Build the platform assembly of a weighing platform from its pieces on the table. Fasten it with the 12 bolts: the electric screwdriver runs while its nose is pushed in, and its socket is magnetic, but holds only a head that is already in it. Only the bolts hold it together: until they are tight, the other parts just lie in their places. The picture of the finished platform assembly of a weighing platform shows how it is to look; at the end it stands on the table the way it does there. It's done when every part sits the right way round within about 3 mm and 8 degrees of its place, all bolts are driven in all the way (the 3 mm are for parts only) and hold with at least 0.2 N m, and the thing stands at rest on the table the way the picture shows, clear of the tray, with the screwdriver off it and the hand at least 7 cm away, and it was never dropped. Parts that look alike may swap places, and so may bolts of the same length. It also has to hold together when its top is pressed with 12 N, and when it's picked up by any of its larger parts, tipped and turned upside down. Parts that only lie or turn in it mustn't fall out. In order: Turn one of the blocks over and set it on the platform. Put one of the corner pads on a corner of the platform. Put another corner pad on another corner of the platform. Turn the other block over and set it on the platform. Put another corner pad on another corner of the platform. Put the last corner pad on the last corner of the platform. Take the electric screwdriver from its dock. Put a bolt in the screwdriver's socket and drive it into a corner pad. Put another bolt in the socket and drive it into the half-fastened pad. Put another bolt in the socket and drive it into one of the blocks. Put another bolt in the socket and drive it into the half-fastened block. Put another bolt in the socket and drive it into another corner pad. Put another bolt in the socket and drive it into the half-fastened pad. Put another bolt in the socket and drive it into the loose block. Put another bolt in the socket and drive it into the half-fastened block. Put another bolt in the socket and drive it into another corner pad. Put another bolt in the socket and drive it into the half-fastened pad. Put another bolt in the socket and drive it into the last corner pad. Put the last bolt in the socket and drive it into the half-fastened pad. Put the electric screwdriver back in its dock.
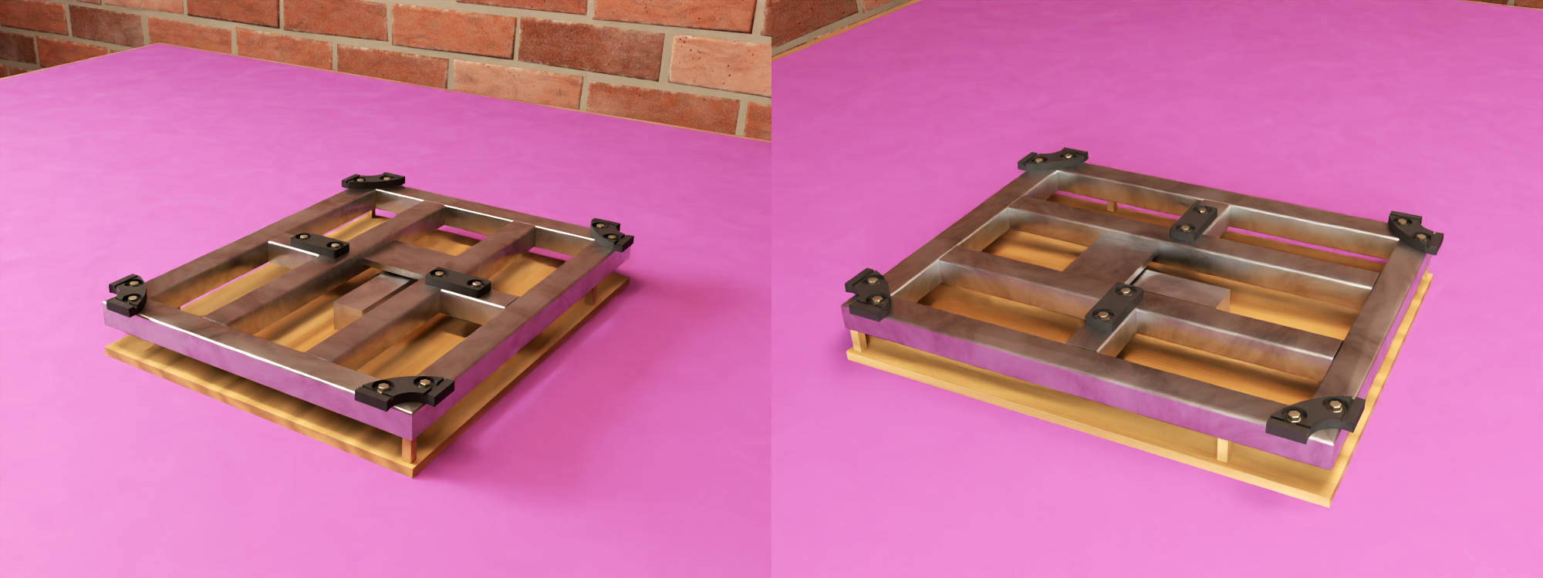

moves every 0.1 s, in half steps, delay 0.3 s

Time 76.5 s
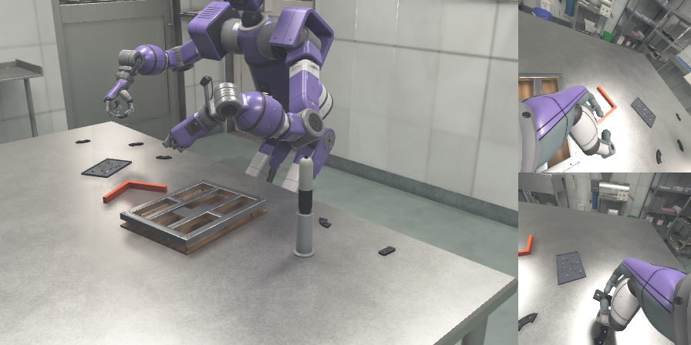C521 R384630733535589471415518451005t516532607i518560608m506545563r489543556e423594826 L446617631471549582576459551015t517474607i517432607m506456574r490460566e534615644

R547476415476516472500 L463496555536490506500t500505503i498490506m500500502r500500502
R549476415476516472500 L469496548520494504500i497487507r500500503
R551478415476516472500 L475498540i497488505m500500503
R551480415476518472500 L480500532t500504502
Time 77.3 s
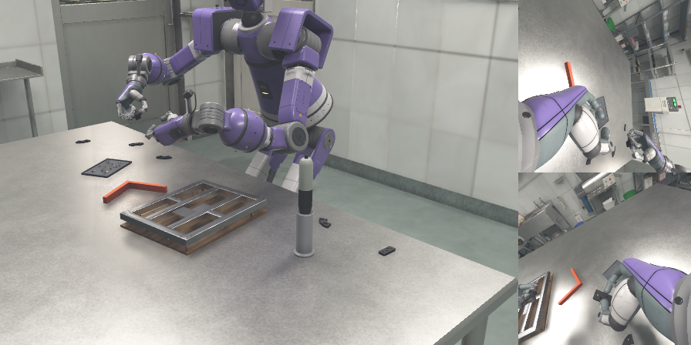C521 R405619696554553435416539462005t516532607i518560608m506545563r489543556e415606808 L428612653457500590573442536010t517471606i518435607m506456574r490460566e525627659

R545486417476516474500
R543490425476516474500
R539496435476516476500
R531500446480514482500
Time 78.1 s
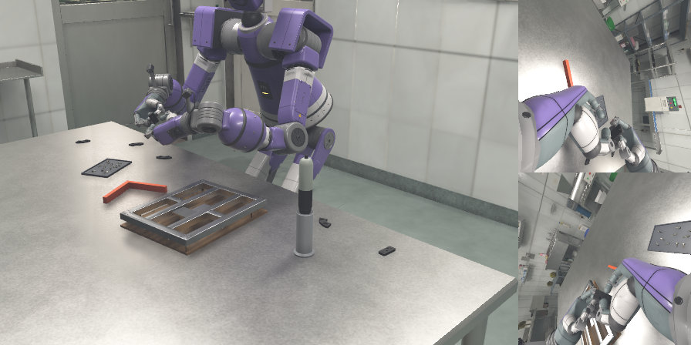C521 R424612661548507412425555464005t517532607i518560608m506545563r489543556e434634776 L428612654457501590573442536011t517471607i518435607m506456574r490460566e524627659

hold
hold
hold
hold
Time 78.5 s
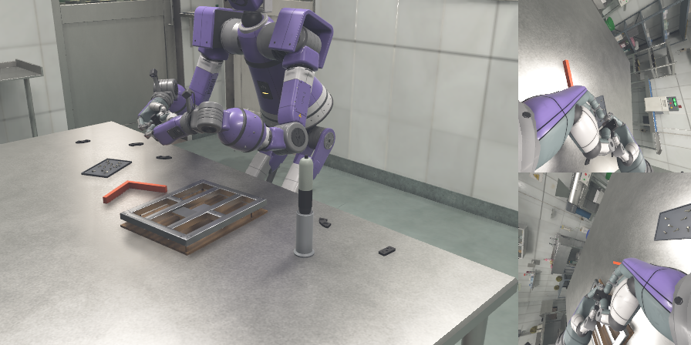C521 R427612656544500410426557463005t517532607i518560608m506545563r489543556e440636771 L428612654457501590573442536011t517471607i518435607m506456574r490460566e524627659

hold
hold
hold
hold
Rt499506496
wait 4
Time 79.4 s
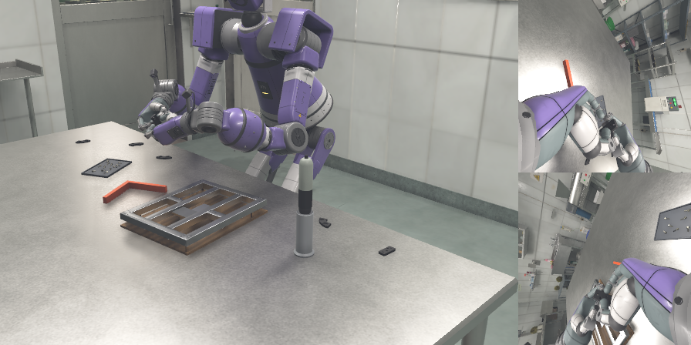C521 R427612656544500410426557463005t517532607i518560608m506545563r489543556e440636771 L428612654457500590573442536011t517471607i518435607m506456574r490460566e524627659

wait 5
L500500504504496504500
L498500508508492506500
L496500510508492508500
L496502512510492508500
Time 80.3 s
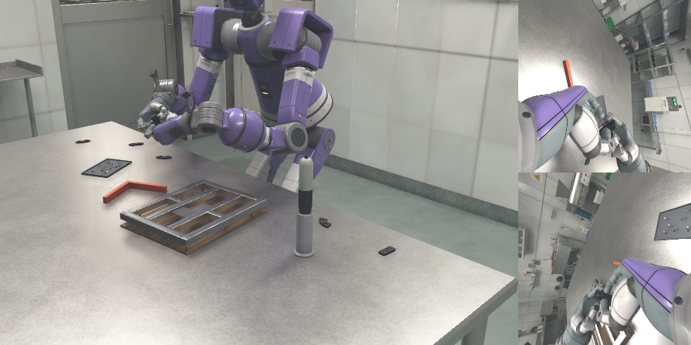C521 R427612656544500410426557463005t516532607i518560609m506545563r489543556e440636771 L428612654457500590573442536011t517471607i518435607m506456574r490460566e524627659

L496502510508492508500
L496500508
Rt501506496 L498500506
L498500506
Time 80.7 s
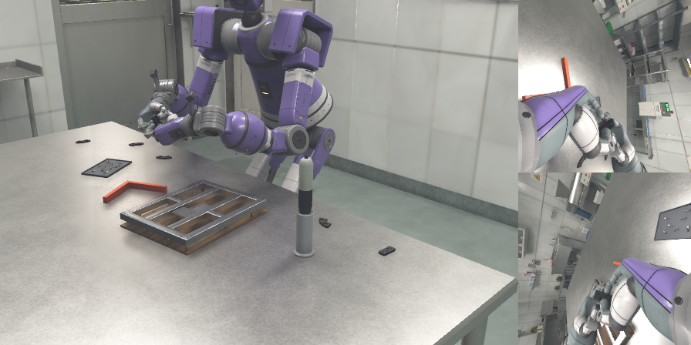C521 R427612656544500410426557463005t516532607i518560609m506545563r489543556e440636771 L427612656451492587574444536011t517471607i518435607m506456574r490460566e526631664

L496500506
L496500506
L500500500
hold
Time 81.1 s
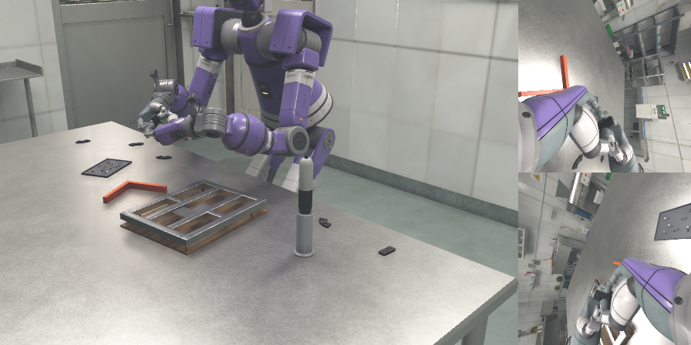C521 R427612656544500410426557463005t517532607i518560609m506545563r489543556e440636771 L426612658450490586575445537011t517471607i518435607m506456574r490460566e526632666

Li500499501
hold
hold
hold
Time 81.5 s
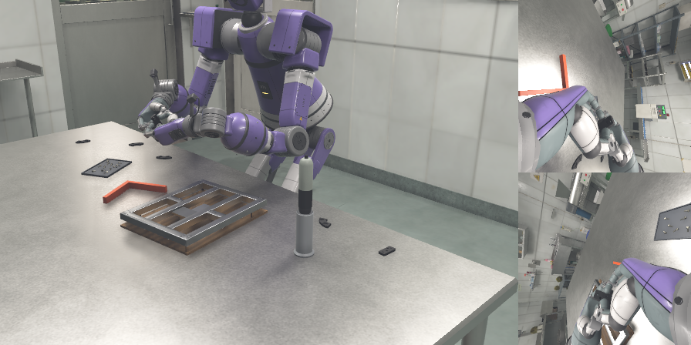C521 R427612656544500410426557463005t517532607i518560608m506545563r489543556e440636772 L426612658450490586575445537011t517471607i518435607m506456574r490460566e526632667

hold
Lt500495500i500504500
L498500502i500505500
Li500505500
Lt500502499i501505500
Rt500505497 Li500505500
Lt500500499i500501499
Lt500497499i500502498m500500499r500500499
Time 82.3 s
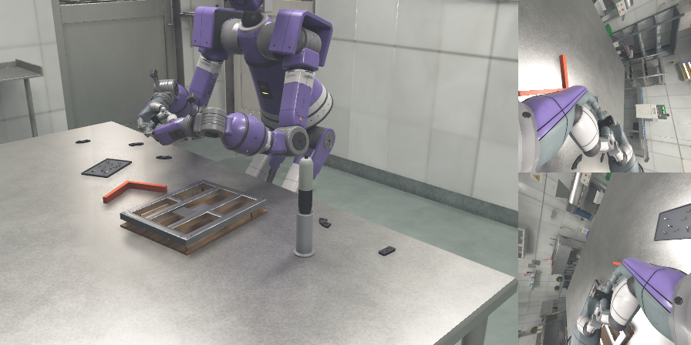C521 R427612656544500410426557464005t517532606i518560609m506545563r489543556e440636772 L426612658450490586575445537006t517468607i518438608m506456574r490460566e526632667

Ri502493497 Lt501496499i501502498m500500497r500500497
Rt500503499i501496499 Lt501496498i501505498
Rt500499500i499500500 Lt500496498i501506498m500500497r500500497
Ri499501500 L500500502t500495498i501507498m500500497r500500497
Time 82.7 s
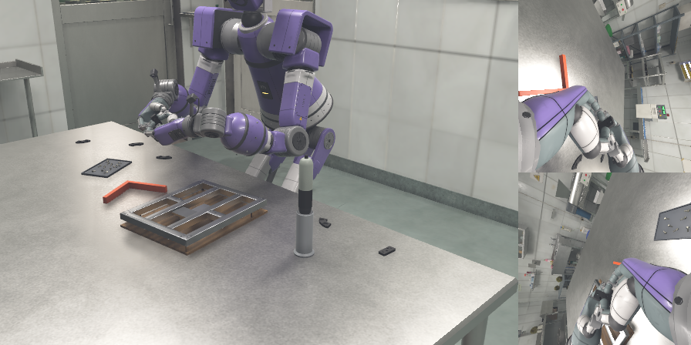C521 R427612656544500410426557464005t517532607i518560608m506545563r489543556e440636772 L426612658450490586575445537006t517469606i518440607m506456574r490460566e526632667

Rt500498500i500502499 Li501507497m500500497
Rt500497501i500503500 Lm500500497r500499497
Rt499495501i499505500 Lm500500497r500499497
Rt499492502i498509501m500499505r500498504 Lm500500497
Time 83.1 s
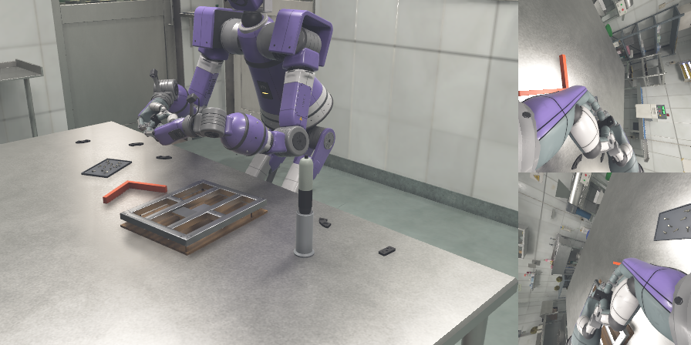C521 R427612656544500410426557464006t517532606i518560608m506545563r489543556e440636772 L426612658450490586575445537005t518468606i518440608m507456570r490460562e526632667

Rt500492502i499509500m500499506r500499505 Lm500500497r500499498
Rt500493500i499508500m500500506r501499505 Lr500499498
Ri500502499m500500506r501499505 Lm500499498
Rt501498499i500498500m500500505r500499505 Lt500494497r500499499
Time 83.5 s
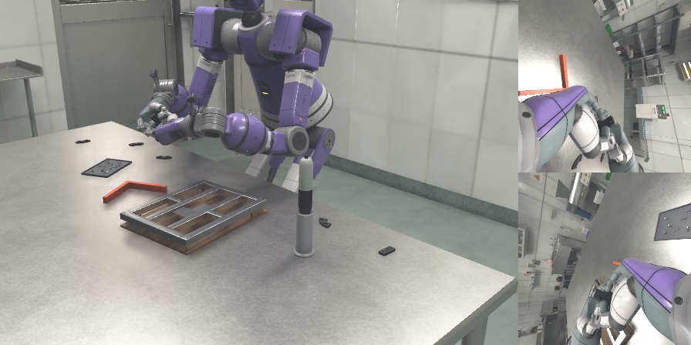C521 R427612656544500410426557463013t516527607i517565608m506544564r489543556e440636772 L426612658450490586575445537005t518468607i518440608m507456566r490459558e526632667

Rt500502499m500500504r500499504
R496500508i500498500m500500502
R488500522t500504500i500498500 Li501506497
R481500540i500499500
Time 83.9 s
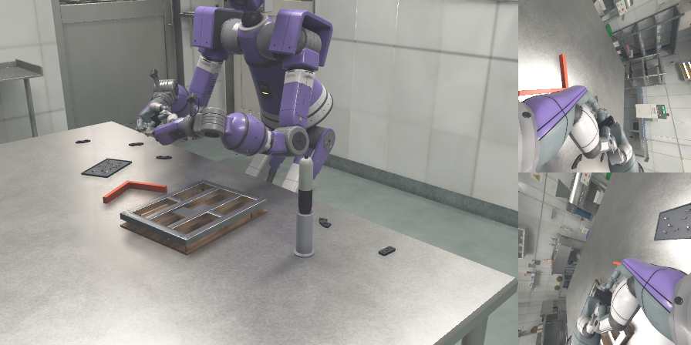C521 R427612656544500410426557463022t517521607i517571607m506544572r490541564e440636772 L426612658450490586575445537006t518468607i518440608m507455563r490458556e526632667

R473500554
R473498556
R475498552
R482500536
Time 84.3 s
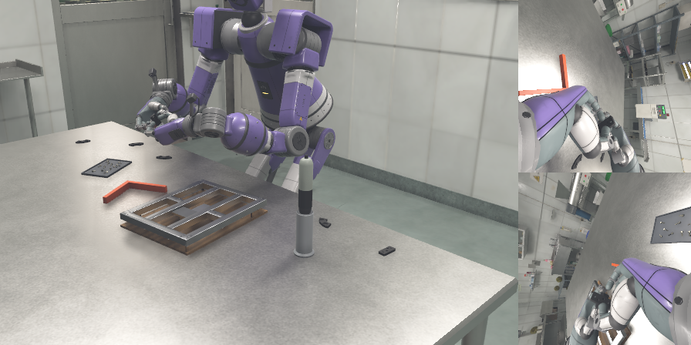C521 R425612661544500410426557464017t517524606i517568608m506544574r490540566e439636776 L426612658450490586575445537006t518468607i518440608m507455563r490457556e526632667

Lt500494496
hold
hold
hold
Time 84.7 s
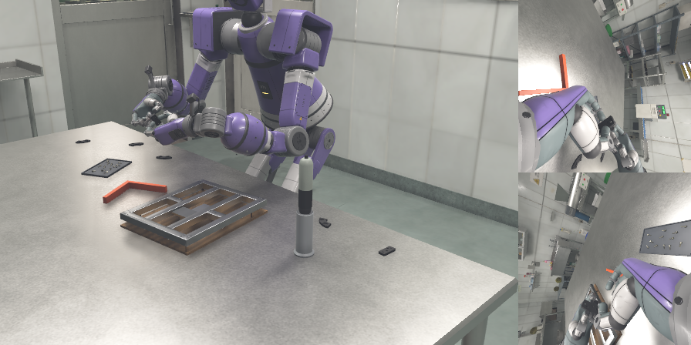C521 R420612672544500410426557464016t517525606i517568608m506544574r490540566e436632788 L426612658450490586575445537006t518468607i518440608m507455563r490457556e526632667

hold
hold
hold
hold
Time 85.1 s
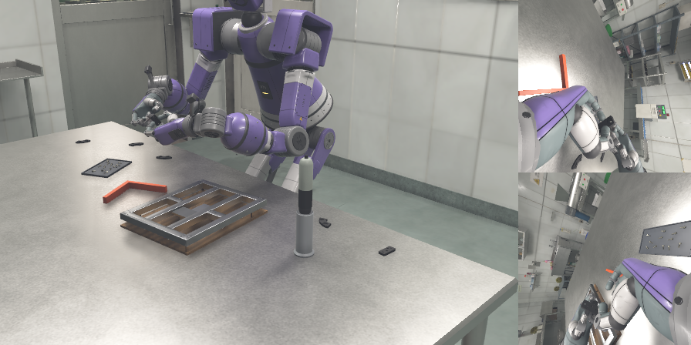C521 R420612672544500410426557463016t517525606i517568608m506544574r490540566e436632788 L426612658450490586575445537005t518468607i518440608m507455563r490457556e526632667

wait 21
Lt499494496
hold
Li501506497
hold
hold
Li501507497
hold
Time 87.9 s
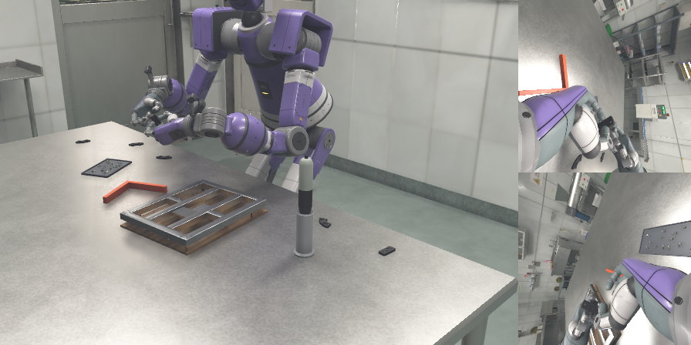C521 R420612672544500410426557463016t517525606i517568608m506544574r490540566e436632788 L426612658450490586575445537005t517468606i518439608m507455563r490457556e526632667

Lt501495497
hold
hold
R496502506 L502500494
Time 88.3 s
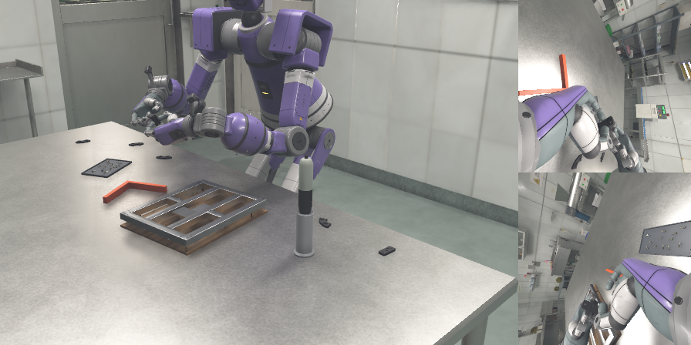C521 R420612672544500410426557463016t517525606i517568608m506544574r490540566e436632788 L426612658450490586575445537005t517467606i518439609m507455563r490457556e526632667

R492508514502498502500 L508502484496500498500
R486514524502494504500 L516506472490500496500i501508496
R484516534502490508500 L523510462482500496500
R481520542504486514500 L527510454474502494500
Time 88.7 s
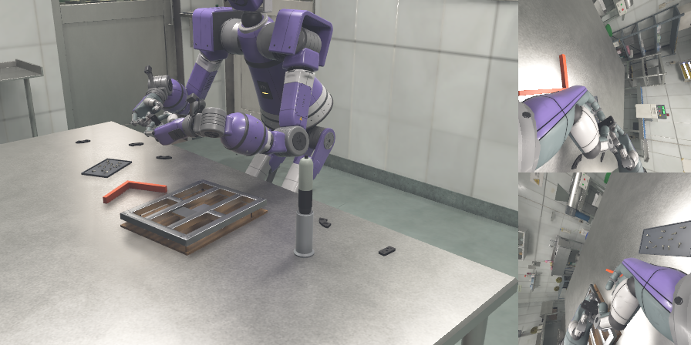C521 R419612672544500410426557463016t517525606i517568608m506544574r490540566e436632789 L426612658450490586575445537005t517467606i518439609m507455563r490457556e526632666

R475522548504482520500e451436571 L533510444466502490500i501507496
R473524552504476526500 L535512438464502490500
R473524556504472534500 L537514435464502488500
R473524556505470540500 L537514437464502488500
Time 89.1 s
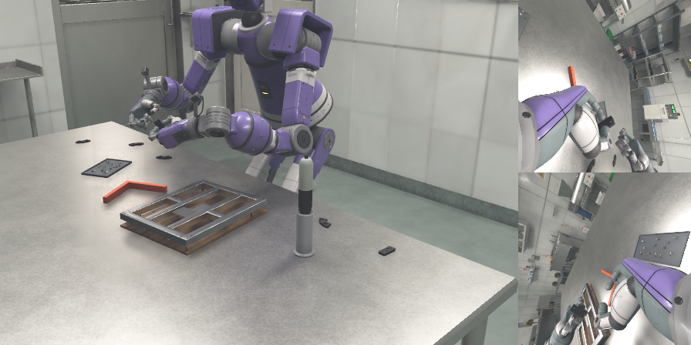C521 R416616679550505414425553460016t517525606i517568608m506544574r490540566e431626799 L431614650450503587573448544005t517467606i518439609m507455563r490457556e529629661

R473524556505470544500e471428540 L537512439462502489500
R473522554505470546500 L537514439464502486500
R475522552507468550500 L535514440464502484500
R477522552509468552500 L535514440464502484500
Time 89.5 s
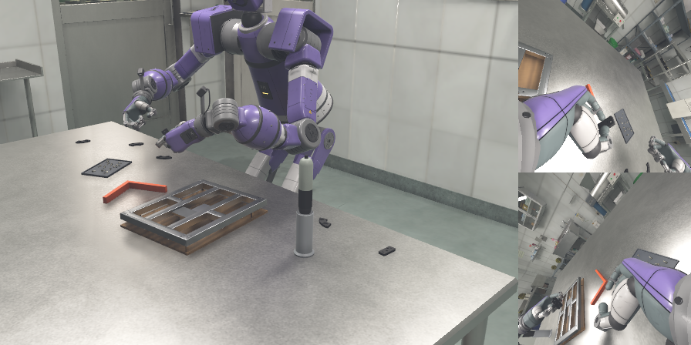C521 R411622692563522425424536446016t517525606i517568608m506544574r490540566e420607813 L438618636453530583570456556005t517467606i518439608m507455563r490457556e534623652

R477522554511468552500 L535514440464502484500
R477522556513466552500 L535514440466502484500
R479522554517466552500 L535514440466502484500
R481524552519466550500 L535514442466502484500
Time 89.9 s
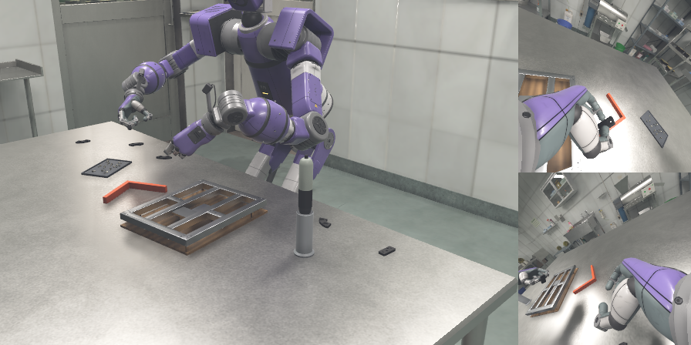C521 R405628704565549442429512431016t517525606i517568608m506544574r490540566e418598819 L447622622459557571567466566005t517467606i518439608m507455563r490457556e539617645

R481524552519462548500 L533514442466502482500
R481524554519460546500 L533516442466502480500
R479524554519458546500 L533516440466502480500
R481526554517454544500 L533516442466502482500
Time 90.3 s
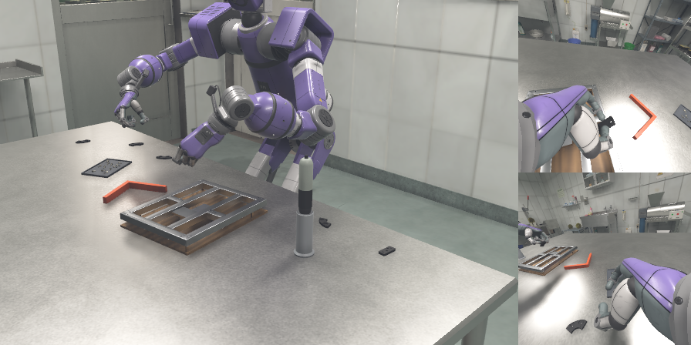C521 R400634717552578465447497415016t517525606i517568608m506544574r490540566e417591823 L455626608468578554565476573005t517467606i518439608m507455563r490457556e543611641

R481528554513450542500 L535520442466502480500
R483530550509450538500 L533524444466502480500
R485532548506452532500 L531528448466502478500
R485534544504456524500 L527534454470502478500
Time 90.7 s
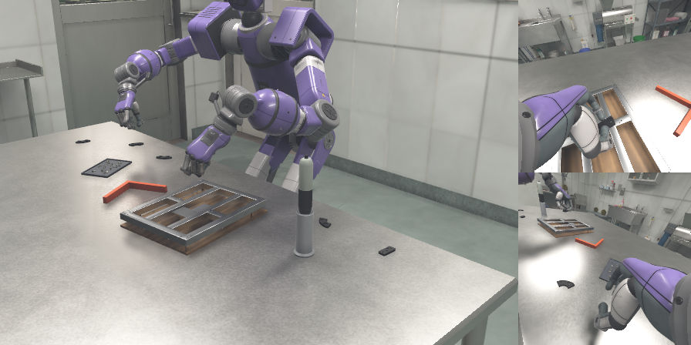C521 R395640730529595489478495403016t517525606i517568608m506544574r490540566e417587825 L462630594480592533563486576005t517467606i518439608m507455563r490457556e545607638

R486534534500464518500 L520536464474502482500
R490536526500474512500 L514538474480500486500
R494534520500484506500 L510538484486500490500t500496497i502508496
R494532512500490504500 L506536492492500494500
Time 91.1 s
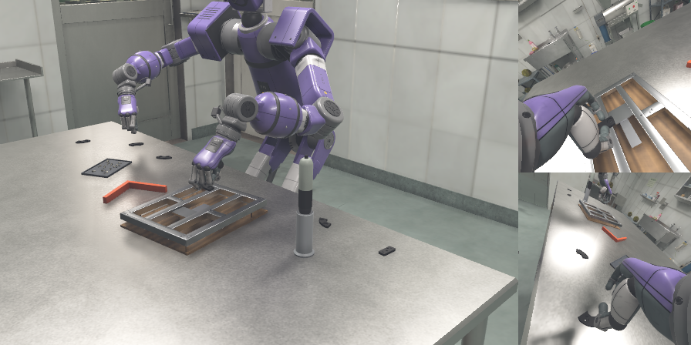C521 R391647741507600500514499401016t517525606i517568608m506544574r490540566e419588826 L470637582496599509563495577005t517467606i518439608m507455563r490457556e547605637

R498528506 L502530498
R500520502 L500522500i501507496
R500510500 L500512500
hold
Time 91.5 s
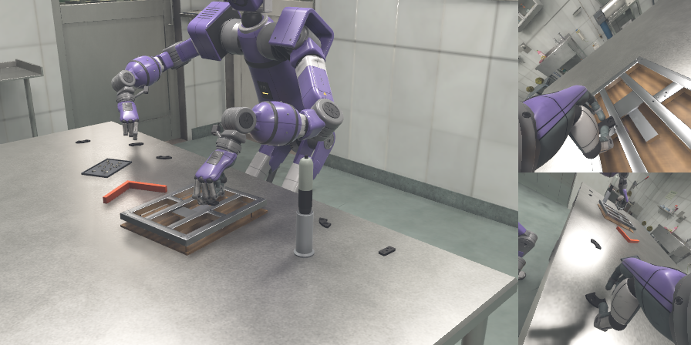C521 R389655745501600500529500404016t517525606i517568608m506544574r490540566e420591826 L472645577504600498563499577005t517467606i519440608m507455563r490457556e548607639

L500500500
hold
hold
hold
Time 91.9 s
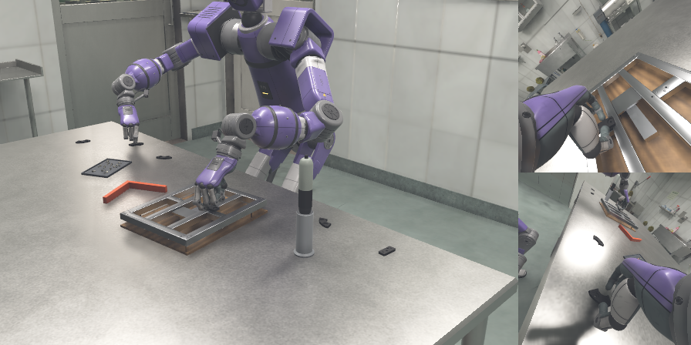C521 R388657746500600500529500404016t517525606i517568608m506544574r490540566e420592825 L473648577504600498563499577005t517467606i519440608m507455563r490457556e547608639

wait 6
Lt500496498
hold
hold
Lt500495497i501507496
hold
hold
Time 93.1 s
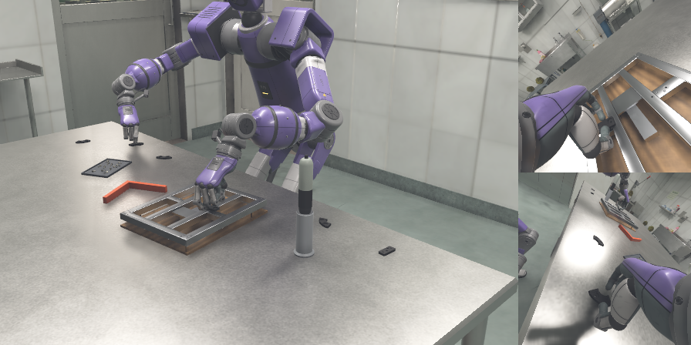C521 R388657746500600500529500404016t517525606i517568608m506544574r490540566e420592825 L473648577504600498563499577005t517468607i519440608m507455563r490457556e547608639

Li501507497
hold
hold
hold
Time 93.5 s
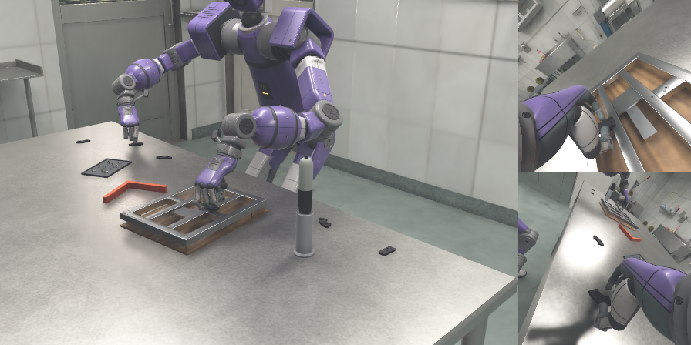C521 R388657746500600500529500404016t517525606i517568608m506544574r490540566e420592825 L473648577504600498563499577005t517468607i518440608m507455563r490457556e547608639

hold
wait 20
R500506500 L500500500500500504500
R502514500 L500502500502496510500
R502516500 L502504500502494514500
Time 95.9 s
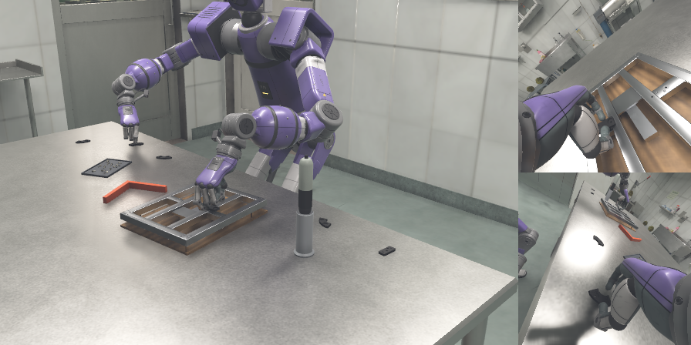C521 R388657746500600500529500404016t517525606i517568608m506544574r490540566e420592825 L472648577504600498563499577005t517468607i518440608m507455563r490457556e547608639

R500512498e498500496 L502504500502494514500
R500508498 L502506502502496510500
L500506500
L500508502
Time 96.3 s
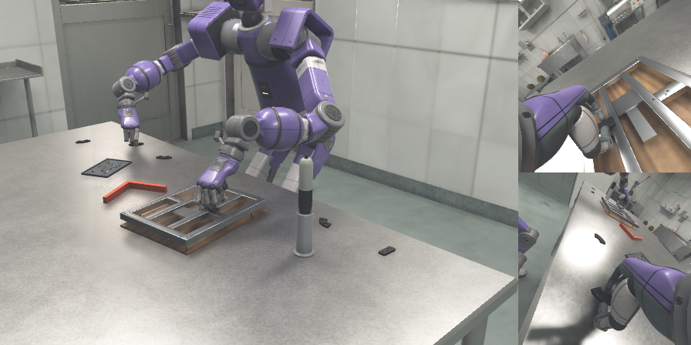C521 R389660746500600500529500404016t517525606i517568608m506544574r490540566e421593825 L472648577496600499561503579005t517468607i518440608m507455563r490457556e549609640

L500506500
hold
L500502500
Rt500502500i500497501
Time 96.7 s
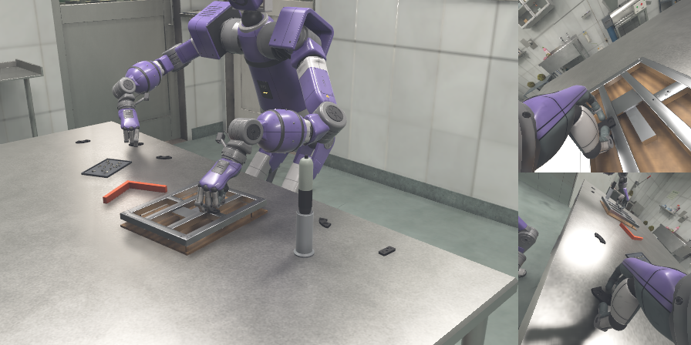C521 R389661745500600500529500404016t517525606i517568607m506544574r490540566e420593824 L472650577493600500560504580005t517468607i518440608m507455563r490457556e550610641

Rt501503500i501495500
Rt501503500
Rt501503500i501495500
Rt500503500i500496500
Rt500503500i500496501
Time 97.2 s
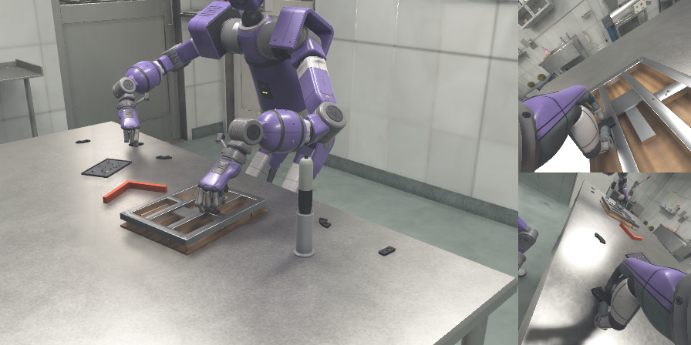C521 R389660745500600500529500404013t517527606i517566608m506544574r490540566e420593824 L472650577493600500560504580005t517468606i518440608m507455563r490457556e550610642

Rt500503500i500496501 Lt500494498i501508497
Rt500503500i500496500 Lt501494498i501507497
Rt500500499i500499499
Rt501503498i501496498m500500498r500500499
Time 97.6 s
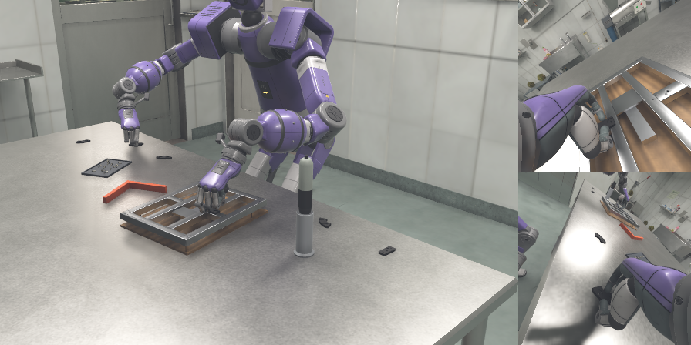C521 R389660745500600500529500404007t517531606i518561608m506544574r490540566e420592824 L472650577493600500560504580004t517467606i518441608m507455563r490457556e550610642

Rt501506497i501494497m500500497r500500497
Rm500500497
Rm500500497r500500497
Rm500500497r500500497
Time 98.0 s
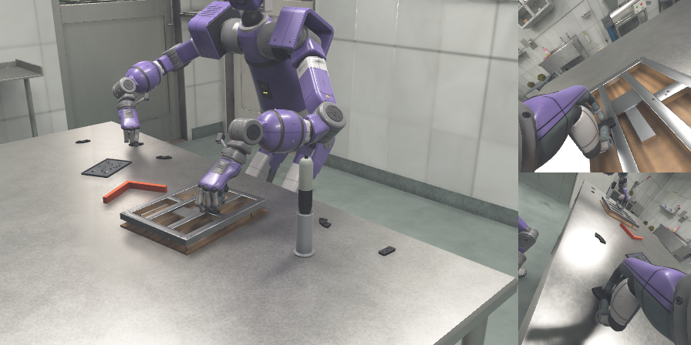C521 R389661745500600500529500404005t518531606i518560608m506544573r490540565e420592824 L472650577493600500560504580004t517467606i518441608m507455563r490457556e550610641

Rm500500497
Rt500505497m500500497r500500497
Rm500500497
Rm500500497r500501497
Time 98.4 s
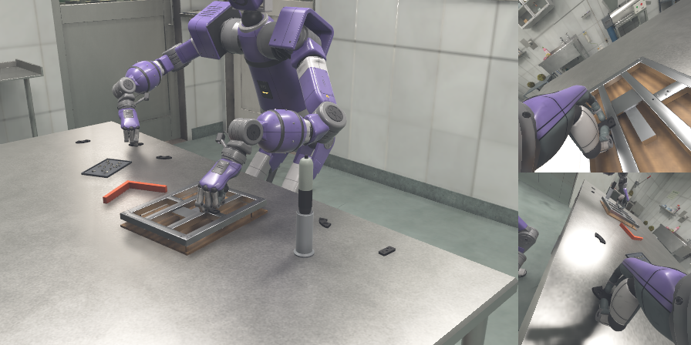C521 R389660745500600500529500404005t518532607i518560608m506544569r490541561e420592824 L472650577493600500560504580004t517467606i518441608m507455563r490457556e550610642

Rm500500497
Rr500501498
Rm500501498r500501499
Rr500501499
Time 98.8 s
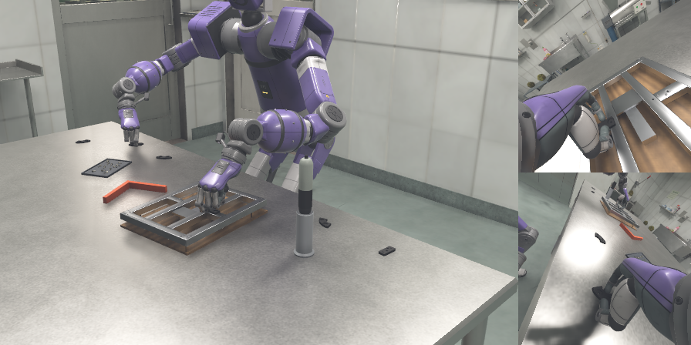C521 R389660745500600500529500404005t518532607i518560608m506544565r490541558e420592824 L472650577493600500560504580004t517467606i518441608m507455563r490457556e550610641

Rr500501499
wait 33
Rt499505497
R500496500 Lt500496498i500504498
R500478500 Lt500499500i500501500
R500454496t500505497 Lt500501500i500499500
R502432488 Lt500502500i500498500
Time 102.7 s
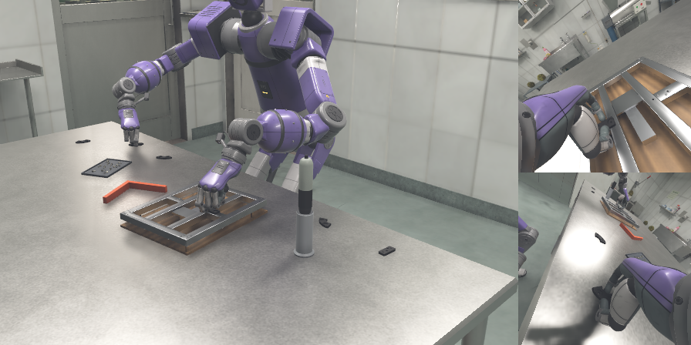C521 R389660745500600500529500404006t518532607i518560608m506545563r490543556e420592824 L472650577493600500560504580004t517467606i518441608m507455563r490457556e550610641

R506424474 L500502500t500503500i500497500
R509430452 L500496500t500503500i500497500
R511440436e450442475 L500492500t500507501i499491500m500501503r500501503
R511466444500502498500t500506497i501492496e450432471 L500490498t500505501i499493500m500500506r500502506
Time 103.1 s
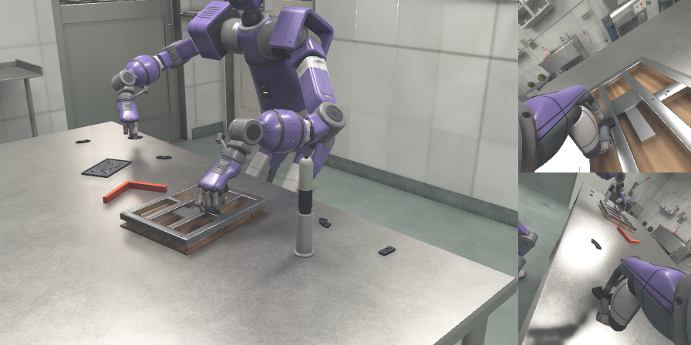C521 R389651744500600500529500404005t517532607i518560608m506545563r490543556e420589826 L472650577493600500560504580005t517468606i518440608m507455563r490457556e550610642

R507484456 L500490500t500503500i499495499m500500506r500503507
R505492460498502500500 L500490500m500500506r500501505
R505492458t501506497 L500490500m500501505r500500504
R509494444498502500500 L500478500m500501504r500500503
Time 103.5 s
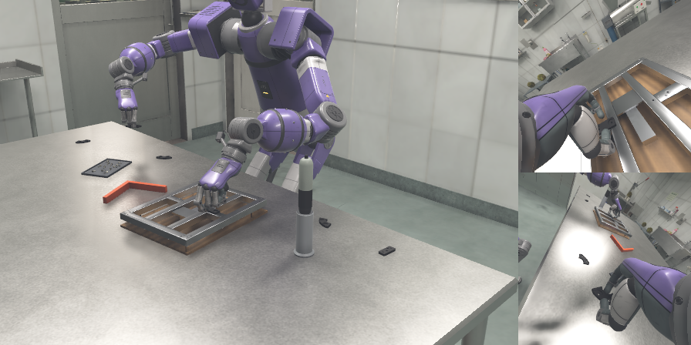C521 R391640734500600500529500404005t517532606i518560608m506545563r490543556e410577821 L472649577493600500560504580013t517473607i518434608m507456565r490458558e550610641

R513496422500504500500i501493497 L502456500
R517494406500504500500 L510436502500502500500
R519492398 L522422504m500500501
R519492402500504500500 L542426509500502498500
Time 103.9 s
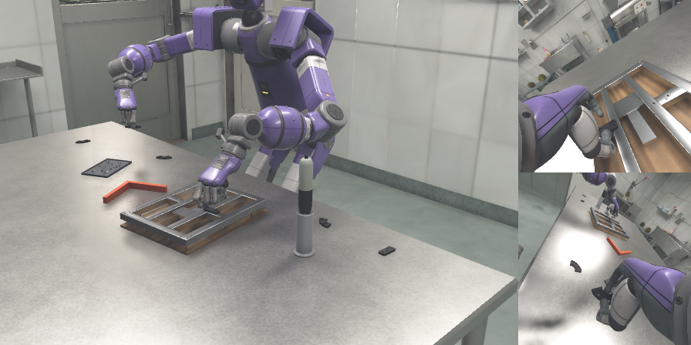C521 R393637723501600500527500404005t517532607i518559608m506545563r490543556e408585815 L472645578493600500560504580016t517475606i517431607m507456573r490460565e551609641

R519494404 L562440515502504498500
R519494402498504502500 L582458519502506498500
R517494400498504502500 L592476521502506496500
R519494400 L596490523502506496500
